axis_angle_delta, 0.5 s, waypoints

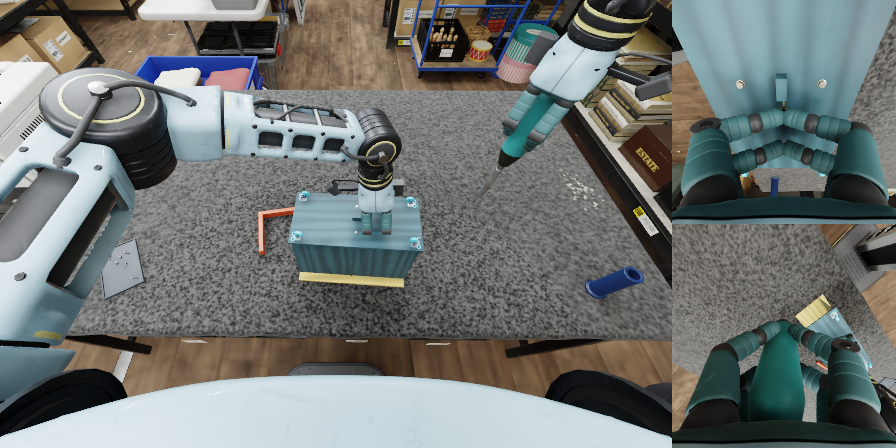R 455 -285 1158, 2 0 -100, -71 70 -2, 6, tips 22 -11 128, 19 12 129, -19 4 126, -19 -8 127. L 437 -91 944, -1 -15 -99, 100 -9 0, 0, tips 19 6 109, 19 -7 110, -19 -6 109, -19 6 109. Base. Head 0 58. Camera 124 -2 1435, 53 0 -85, 0 -100 0

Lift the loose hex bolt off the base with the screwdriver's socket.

right position: 0.0 0.0 0.1; rotation: -0.83 -0.55 0.07 0.1; gripper: 0.0; thumb: -0.4 1.9 -1.0; index: 0.0 -3.2 -2.1; middle: 0.0 -2.4 -1.7; ring: 0.0 2.7 -1.8
left position: 0.0 -0.9 1.9; thumb: 0.0 -0.4 -0.3; index: 0.0 0.7 -0.5; middle: 0.0 0.5 -0.4; ring: 0.0 -0.5 -0.4
base: 0.0 0.0 0.0
